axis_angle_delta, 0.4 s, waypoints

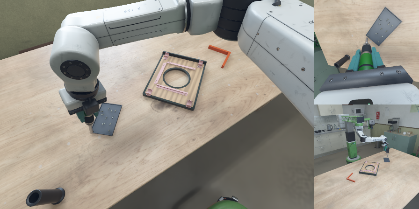R 779 241 174, 12 28 -95, 12 -96 -27, 31. Base. Head -31 59. Camera 500 160 561, 44 -27 -86, -52 -85 0

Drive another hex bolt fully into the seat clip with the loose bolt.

position: -1.0 -3.6 -1.8; rotation: 0.20 -0.49 0.85 34.5; gripper: 0.0
base: 0.0 0.0 0.0
